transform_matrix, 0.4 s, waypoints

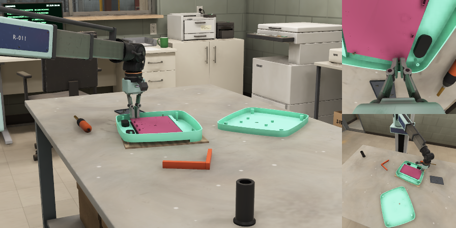R 662 453 44, 0 1 -100, -100 -9 0, 5. Base. Camera 56 -1239 473, 40 89 -23, 91 -41 -1
matrix: 0.086 -0.996 -0.002 0.662 -0.996 -0.086 0.006 0.453 -0.006 0.002 -1.000 0.044; gripper: 0.005
base: 0.000 0.000 0.000

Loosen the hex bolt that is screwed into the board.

matrix: 0.731 -0.682 -0.008 0.663 -0.682 -0.731 -0.005 0.453 -0.003 0.009 -1.000 0.043; gripper: 0.000
